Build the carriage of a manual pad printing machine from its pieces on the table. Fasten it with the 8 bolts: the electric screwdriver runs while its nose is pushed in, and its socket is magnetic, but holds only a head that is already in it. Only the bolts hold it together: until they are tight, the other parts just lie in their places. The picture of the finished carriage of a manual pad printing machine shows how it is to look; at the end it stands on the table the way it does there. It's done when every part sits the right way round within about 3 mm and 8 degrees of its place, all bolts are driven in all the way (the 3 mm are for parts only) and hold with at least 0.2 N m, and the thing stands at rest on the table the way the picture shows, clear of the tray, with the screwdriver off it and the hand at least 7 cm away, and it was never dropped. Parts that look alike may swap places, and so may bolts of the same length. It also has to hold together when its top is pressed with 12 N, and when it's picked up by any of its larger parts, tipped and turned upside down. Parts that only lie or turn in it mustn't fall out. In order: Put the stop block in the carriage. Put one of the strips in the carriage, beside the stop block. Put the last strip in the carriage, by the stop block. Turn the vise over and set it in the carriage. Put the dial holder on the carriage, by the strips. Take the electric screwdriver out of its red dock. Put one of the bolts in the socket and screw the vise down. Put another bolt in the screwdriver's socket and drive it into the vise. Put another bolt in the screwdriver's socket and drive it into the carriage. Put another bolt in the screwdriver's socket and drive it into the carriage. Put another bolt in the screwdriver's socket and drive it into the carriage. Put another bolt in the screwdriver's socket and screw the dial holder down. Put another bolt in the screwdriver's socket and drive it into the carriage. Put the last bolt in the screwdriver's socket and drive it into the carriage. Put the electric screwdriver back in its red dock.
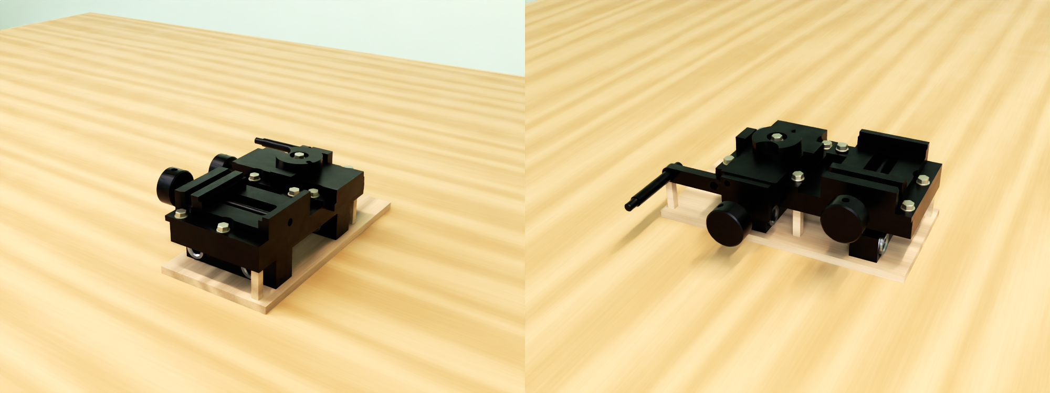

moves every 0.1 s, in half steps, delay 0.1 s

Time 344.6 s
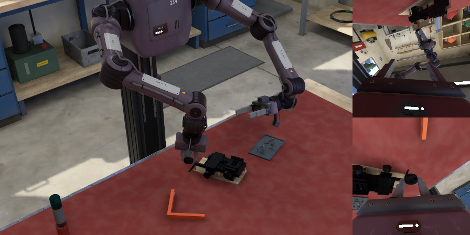C534 R502793615489595530401489499035e445691605 L553777660411496455543464417087e581717734

R583492541512462488500
R581498540509468489500
R573502538509474489500
R547516526507484493500
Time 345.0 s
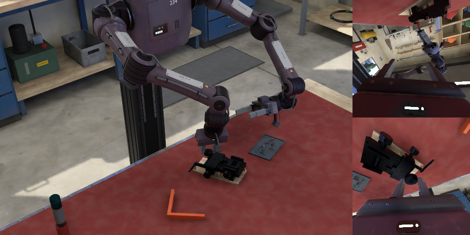C534 R520793624488593535404498473035e463693613 L553777660411496455543464417087e581717734

R520526513502492497500
R502520504
R498506499
hold
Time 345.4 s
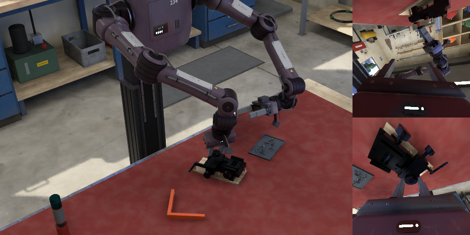C534 R523797625488593536405500470035e468695617 L553777660411496455543464417087e581717734

R496498502
hold
hold
hold
hold
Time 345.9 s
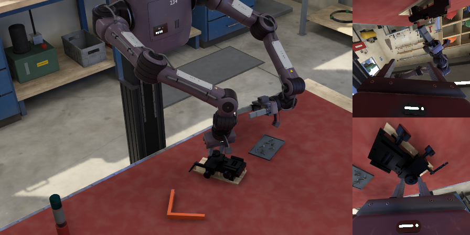C534 R523797625488593536405499470035e468695617 L553777660411496455543464417087e581717734

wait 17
R495502497
R494508494
R495512497
R494514499
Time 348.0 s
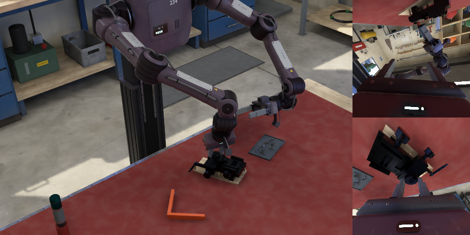C534 R523799624488593536405499470035e469696618 L553777660411496455543464417087e581717734

R496512500
R497510501
R497506501
R497504501
